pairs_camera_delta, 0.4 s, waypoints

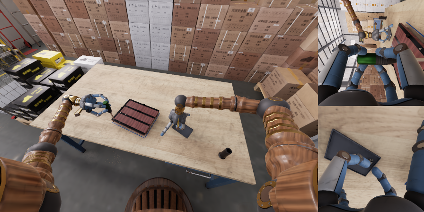R 135 153 920, 0 64 77, -61 -61 51, 13, tips 0 -16 163, 143 0 160, 0 16 163, -146 0 158. L -365 -1 797, 98 14 -10, -13 99 7, 38, tips 0 31 176, 30 2 177, -1 -28 176, -28 -2 176. Base. Head 0 50. Camera 835, 0 -64 -77

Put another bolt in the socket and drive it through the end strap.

R: position x=-5 y=+18 z=+14 rotation rx=+0.2 ry=+1.4 rz=+1.5 grip=+1 thumb thumb_x=+0 thumb_y=+0 thumb_z=+0 index index_x=+3 index_y=+0 index_z=-3 middle middle_x=+0 middle_y=+0 middle_z=+0 ring ring_x=+0 ring_y=+0 ring_z=-1 | L: position x=+0 y=+0 z=+0 grip=-15 thumb thumb_x=-3 thumb_y=-21 thumb_z=-12 index index_x=-30 index_y=-20 index_z=-19 middle middle_x=+19 middle_y=+31 middle_z=-21 ring ring_x=+29 ring_y=+20 ring_z=-19 | base forward=+0 left=+0 turn_left=+0.0 | head pan=-0.2 tilt=+0.1
